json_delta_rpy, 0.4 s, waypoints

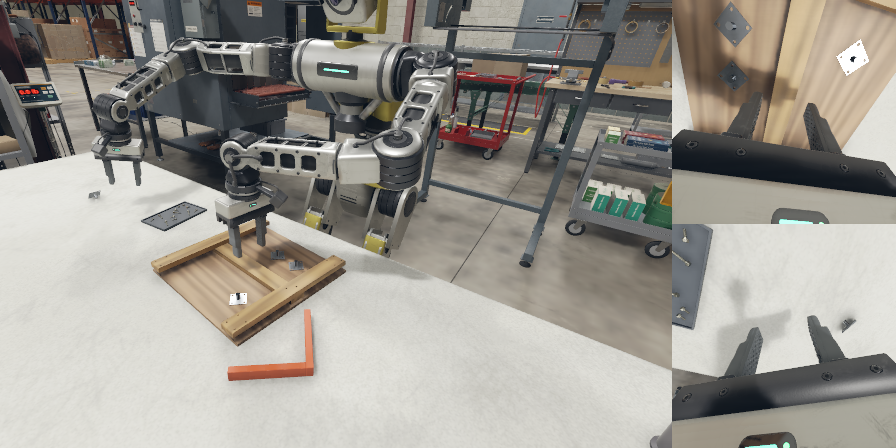R 436 -494 87, -2 -20 -98, 75 -65 12, 56. L 435 14 69, 0 0 -100, 100 -10 0, 52. Base. Camera 857 522 481, -73 -49 -48, -58 82 4

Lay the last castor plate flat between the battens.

{"right": {"position": {"x": 22.3, "y": -83.7, "z": -5.7}, "rotation": {"roll": -4.6, "pitch": 7.5, "yaw": 24.1}, "grip": 0.53}, "left": {"position": {"x": 0.2, "y": 0.0, "z": 0.4}}, "base": {"forward": -0.2, "left": 0.0, "turn_left": 0.0}}
